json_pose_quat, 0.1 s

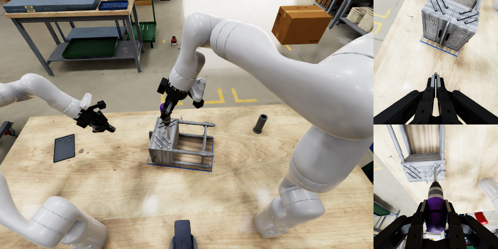R 378 36 340, 10 37 -92, -97 26 0, 33. L 460 304 161, 0 -60 -80, -98 -17 13, 2. Camera -84 -5 821, 63 -4 -77, -7 -100 0
{"right": {"position": [0.378, 0.036, 0.340], "rotation": [0.156, -0.596, 0.779, 0.120], "gripper": 0.033}, "left": {"position": [0.460, 0.304, 0.161], "rotation": [0.248, 0.740, -0.593, 0.197], "gripper": 0.002}}

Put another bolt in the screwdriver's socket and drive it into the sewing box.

{"right": {"position": [0.378, 0.036, 0.341], "gripper": 0.022}, "left": {"position": [0.463, 0.260, 0.175], "rotation": [0.273, 0.703, -0.612, 0.239], "gripper": 0.000}}
